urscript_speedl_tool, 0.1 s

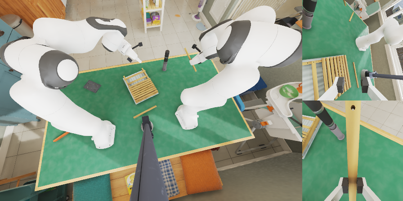R 360 696 653, -51 82 27, 66 17 73, 15. L -86 607 558, 75 54 -39, 16 -71 -68, 30. Camera 887, 0 93 36, 100 0 0

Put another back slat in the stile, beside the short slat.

speedl(in_tool([0.184, -0.139, 0.023, 0.18, 0.50, 0.43]), a=5) # right
rq_move(255) # right
speedl(in_tool([0.132, 0.009, -0.088, -0.58, 0.35, -0.02]), a=5) # left
rq_move(158) # left
